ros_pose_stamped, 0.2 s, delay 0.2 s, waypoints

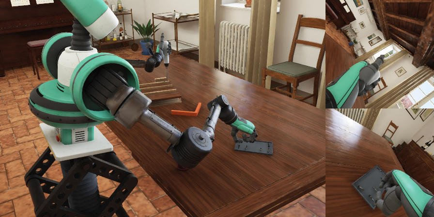R 596 -222 27, 7 1 -100, 84 -54 5, 2, tips 18 35 106, 18 60 108, 7 43 75, -10 40 66, -21 39 60. L 713 481 299, 95 -18 26, -15 -98 -11, 0, tips 68 -94 79, 21 -36 78, 5 -29 67, -11 -27 63, -27 -33 69. Base. Camera -230 -1033 706, 44 79 -41, 86 -50 -4
right_pose: {position: {x: 0.5964, y: -0.2218, z: 0.0269}, orientation: {x: 0.877, y: 0.480, z: 0.031, w: 0.014}}
right_gripper: {position: 0.0018}
right_thumb: {thumb_x: 0.0177, thumb_y: 0.0347, thumb_z: 0.1065}
right_index: {index_x: 0.0184, index_y: 0.0595, index_z: 0.1075}
right_middle: {middle_x: 0.0066, middle_y: 0.0434, middle_z: 0.0746}
right_ring: {ring_x: -0.0098, ring_y: 0.0403, ring_z: 0.0661}
right_little: {little_x: -0.0212, little_y: 0.0389, little_z: 0.0596}
left_pose: {position: {x: 0.7126, y: 0.4814, z: 0.2989}, orientation: {x: 0.602, y: -0.090, z: 0.793, w: 0.029}}
left_gripper: {position: 0.0000}
left_thumb: {thumb_x: 0.0683, thumb_y: -0.0941, thumb_z: 0.0788}
left_index: {index_x: 0.0210, index_y: -0.0357, index_z: 0.0778}
left_middle: {middle_x: 0.0049, middle_y: -0.0291, middle_z: 0.0668}
left_ring: {ring_x: -0.0113, ring_y: -0.0272, ring_z: 0.0630}
left_little: {little_x: -0.0267, little_y: -0.0327, little_z: 0.0686}
base: {forward: 0.0000, left: 0.0000, turn_left: 0.000}

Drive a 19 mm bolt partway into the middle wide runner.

right_pose: {position: {x: 0.5930, y: -0.2304, z: 0.0124}, orientation: {x: 0.884, y: 0.467, z: 0.014, w: 0.021}}
right_thumb: {thumb_x: 0.0174, thumb_y: 0.0342, thumb_z: 0.1064}
right_index: {index_x: 0.0186, index_y: 0.0599, index_z: 0.1069}
right_middle: {middle_x: 0.0066, middle_y: 0.0434, middle_z: 0.0747}
right_ring: {ring_x: -0.0098, ring_y: 0.0403, ring_z: 0.0666}
right_little: {little_x: -0.0210, little_y: 0.0391, little_z: 0.0593}
left_pose: {position: {x: 0.7128, y: 0.4823, z: 0.2930}, orientation: {x: 0.605, y: -0.087, z: 0.791, w: 0.027}}
left_thumb: {thumb_x: 0.0644, thumb_y: -0.0954, thumb_z: 0.0805}
left_index: {index_x: 0.0220, index_y: -0.0372, index_z: 0.0738}
left_middle: {middle_x: 0.0049, middle_y: -0.0314, middle_z: 0.0604}
left_ring: {ring_x: -0.0109, ring_y: -0.0296, ring_z: 0.0591}
left_little: {little_x: -0.0269, little_y: -0.0332, little_z: 0.0654}
base: {forward: 0.0000, left: -0.0005, turn_left: 0.000}
